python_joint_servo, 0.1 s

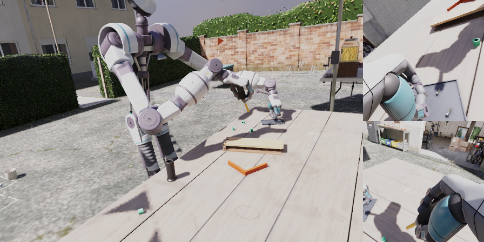R joints 40 13 -51 116 19 -82 59, 562 186 1028, -2 40 -92, 98 18 6, 26, tips 22 35 152, 33 81 154, 9 82 153. L joints 26 54 -23 66 97 -59 -63, 618 553 789, -2 -11 -99, -73 68 -6, 0, tips 24 -51 132, 28 -66 135, 9 -55 84. Torso joints 569. Base. Camera 1133 -1066 1352, -61 73 -31, 78 61 -11
right.servo_j([0.706, 0.222, -0.884, 2.018, 0.328, -1.425, 1.030])
right.gripper.move(0.026)
right.move_thumb(0.022, 0.035, 0.152)
right.move_index(0.033, 0.081, 0.154)
right.move_middle(0.009, 0.082, 0.153)
left.servo_j([0.458, 0.937, -0.398, 1.151, 1.700, -1.031, -1.105])
left.gripper.move(0.000)
left.move_thumb(0.024, -0.051, 0.132)
left.move_index(0.028, -0.066, 0.135)
left.move_middle(0.009, -0.055, 0.084)
torso.move(0.569)
base.move(0.000, 0.000, 0.000)

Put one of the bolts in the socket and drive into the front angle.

right.servo_j([0.707, 0.222, -0.884, 2.019, 0.329, -1.428, 1.030])
right.gripper.move(0.011)
right.move_thumb(0.024, 0.063, 0.143)
right.move_index(0.032, 0.070, 0.150)
right.move_middle(0.009, 0.070, 0.149)
left.servo_j([0.435, 0.941, -0.387, 1.208, 1.729, -1.035, -0.940])
left.move_thumb(0.024, -0.052, 0.131)
left.move_index(0.029, -0.064, 0.133)
left.move_middle(0.009, -0.055, 0.083)
